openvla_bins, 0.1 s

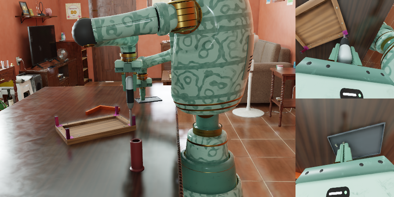R -31 -1 1837, 3 97 24, 96 -10 28, 2. L -77 -45 1301, 3 96 28, 100 -1 -8, 32. Base. Camera 483, -3 -97 -26

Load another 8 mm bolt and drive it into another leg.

128 128 128 128 128 128 1 128 128 128 128 128 128 52 128 128 128
